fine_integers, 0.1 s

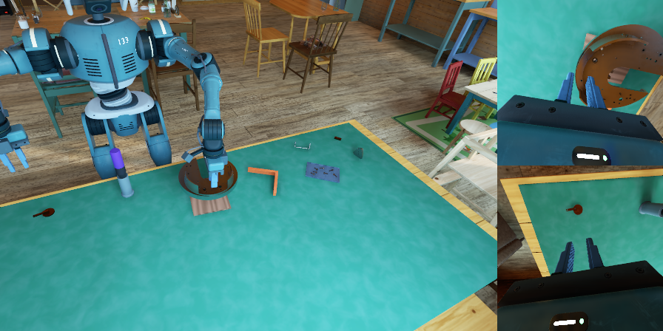R 431 -332 252, 0 0 -100, -17 99 0, 24. L 636 210 171, 0 -2 -100, -99 16 0, 24. Base. Camera 1315 -30 876, -66 36 -66, 44 90 6
43063,-33250,25217,-2648,31269,29,2390,63599,21010,17102,20267,-23847,167,2425,0,0,0

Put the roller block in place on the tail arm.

43063,-33250,25216,-2648,31276,28,2390,63596,21110,17102,20270,-23846,167,6425,6,-2,-1
